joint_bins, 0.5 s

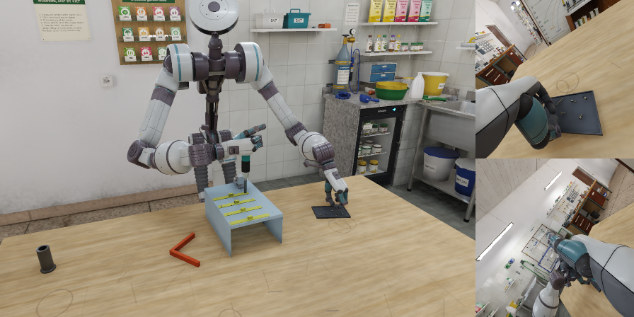R joints 42 29 -28 98 120 -57 18, 612 14 354, -55 83 3, 83 55 4, 0, tips 85 117 98, 31 51 85, 7 51 84. L joints 27 32 -15 97 17 -64 29, 709 349 17, 5 0 -100, -99 -16 -5, 0, tips 24 -46 133, 27 -72 135, 9 -54 92. Torso joints 530. Base. Camera 1754 -470 752, -88 30 -37, 33 94 -1

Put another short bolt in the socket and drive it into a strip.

123 117 142 127 115 116 134 0 128 128 128 128 128 127 128 128 128 128 128 128 128 128 128 128 0 128 128 128 128 128 128 128 128 128 128 128 128 128
